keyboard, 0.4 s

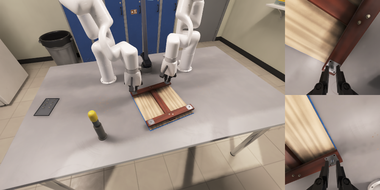R -68 581 645, 0 100 6, -100 0 6, 17. L 171 588 753, -1 100 0, -80 -1 60, 17. Camera 658, -1 71 71, 100 2 0

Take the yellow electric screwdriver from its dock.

R> a11 r35 s45 i4 q11 j9 z33 L> d2 r28
